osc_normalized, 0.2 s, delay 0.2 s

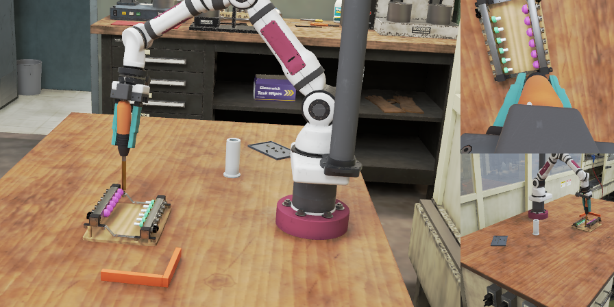R 454 -33 166, 8 26 -96, 95 -31 0, 32. Camera 150 1472 652, 3 -95 -31, -100 -5 5

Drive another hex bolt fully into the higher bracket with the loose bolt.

[-0.011, -0.059, 0.088, -0.001, -0.001, -0.091, 1.00]
